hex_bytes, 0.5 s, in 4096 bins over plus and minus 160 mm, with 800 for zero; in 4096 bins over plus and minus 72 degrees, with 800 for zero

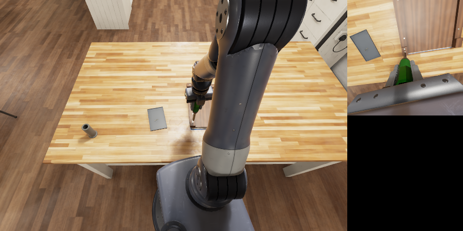R 107 630 425, 0 100 -1, 99 0 16, 30. Base. Camera 1580, 0 86 51, 100 0 0

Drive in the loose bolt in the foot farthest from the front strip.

7EF80187B800800800FF9800800800
